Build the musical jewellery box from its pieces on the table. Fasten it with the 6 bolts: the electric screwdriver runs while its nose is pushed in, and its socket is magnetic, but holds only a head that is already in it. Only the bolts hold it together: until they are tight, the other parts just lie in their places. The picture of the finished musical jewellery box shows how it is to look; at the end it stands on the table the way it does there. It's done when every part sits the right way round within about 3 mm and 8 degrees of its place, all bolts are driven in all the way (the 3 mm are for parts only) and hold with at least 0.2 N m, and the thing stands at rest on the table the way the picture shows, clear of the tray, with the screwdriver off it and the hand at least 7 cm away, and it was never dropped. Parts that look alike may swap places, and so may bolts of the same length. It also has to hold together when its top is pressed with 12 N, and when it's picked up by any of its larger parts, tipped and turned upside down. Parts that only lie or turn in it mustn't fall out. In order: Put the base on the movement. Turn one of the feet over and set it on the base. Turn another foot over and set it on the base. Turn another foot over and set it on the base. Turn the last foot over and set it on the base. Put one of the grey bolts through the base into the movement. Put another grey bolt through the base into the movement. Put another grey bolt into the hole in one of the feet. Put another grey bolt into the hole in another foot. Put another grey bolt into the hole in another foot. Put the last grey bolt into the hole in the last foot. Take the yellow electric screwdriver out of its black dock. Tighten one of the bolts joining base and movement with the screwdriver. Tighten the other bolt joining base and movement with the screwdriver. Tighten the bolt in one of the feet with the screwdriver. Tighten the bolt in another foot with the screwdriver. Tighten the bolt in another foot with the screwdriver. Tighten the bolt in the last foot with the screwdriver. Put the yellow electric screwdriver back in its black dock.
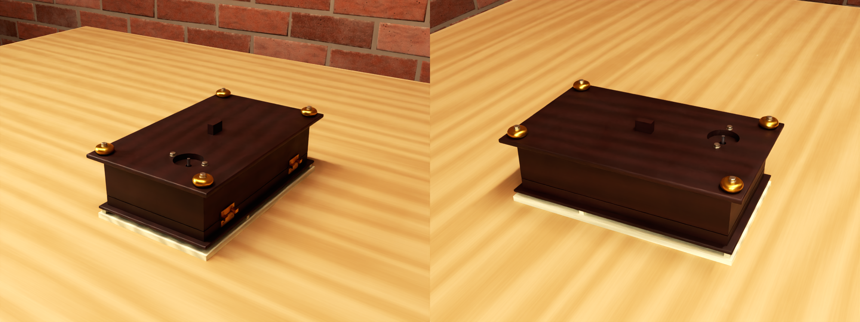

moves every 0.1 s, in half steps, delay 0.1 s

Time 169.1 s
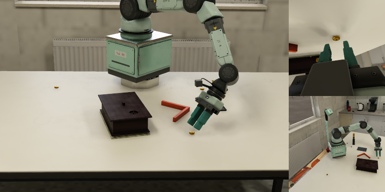C522 R548670597442576470546500411032e556567665

R500506500484500534500
R500506500485500532500
R496510498488500525500
R493512497490500517500
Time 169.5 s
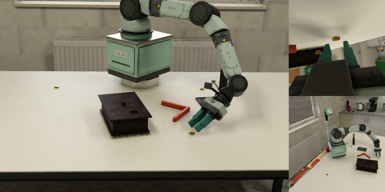C522 R548671597428558462546500411032e563582670

R489514495493500510500
R487516494
R489512495
hold
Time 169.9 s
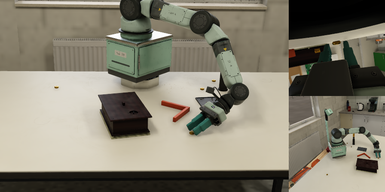C522 R546674596422547459546499411032e563590671

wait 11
R496504498500498500497
R496504498500498500496
R496504500500500500508
R496504498501500498497
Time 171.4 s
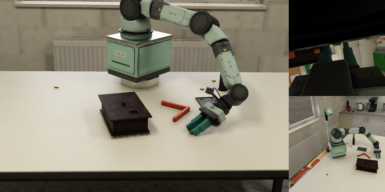C522 R546674596422547459546500411028e563590671

hold
hold
R498504499500500500497
hold
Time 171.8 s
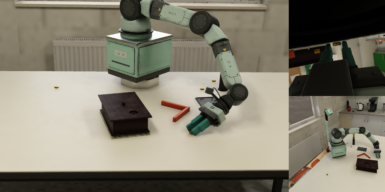C522 R546674596422547459546500411026e563590671

R498504499500500500497
hold
R498504499500500500497
hold
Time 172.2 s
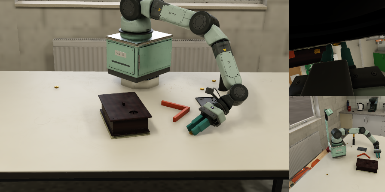C522 R546674596422547459546500411022e563590671

R498504499501500498497
hold
hold
hold
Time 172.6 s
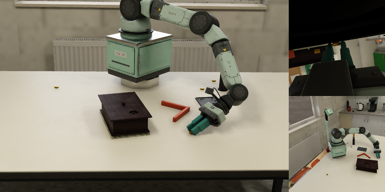C522 R546674596422547459546500411020e563590671

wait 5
R498502499502500496500
R498502499505500489500
R498500499509500480500
R497496501515500474500
R498494499517500468500
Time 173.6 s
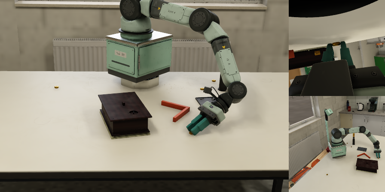C522 R545674595426554461546500411020e562585669

R501492498516500466500
R501494498516500466500
R500498500519500465500
R498502499519500465500
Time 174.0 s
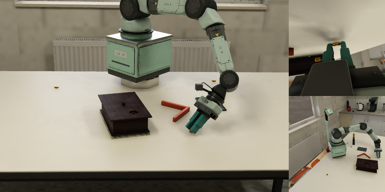C522 R545673595439572467546499411020e556570664

R498504499519500465500
R498504499519500465500
R498502499518500467500
R498504499519500465500
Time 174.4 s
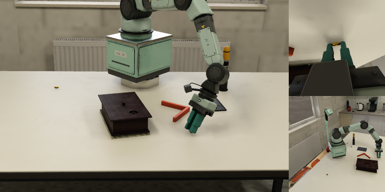C522 R545674595462590480546500411020e543560655

R500504500519500465500
R500504500518500467500
R500502500517500464500
R498504499519500465500
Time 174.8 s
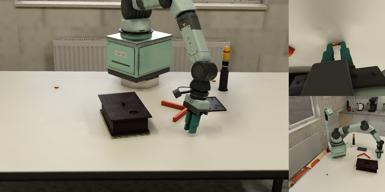C522 R545674595485599492546500411020e526556647

R500504500519500465500
R500504500518500467500
R500502500515500469500
R500502500512500475500
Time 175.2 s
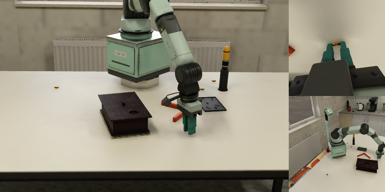C522 R545675595508600504546500411020e507560641

R500502500511500481500
R500502500
R498506499499500502500
R493506497492500512500
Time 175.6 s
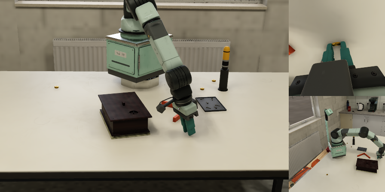C522 R545675595524596512547500412020e498565638

R489504495489500519500
R487504494489500523500
R487504494489500523500
R489504495490500522508
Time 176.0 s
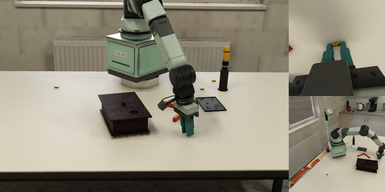C522 R543676594513599506547499411020e505561640

R491504496492500516500
R495504497495500511500
R498502499497500505515
R500502500499500502511
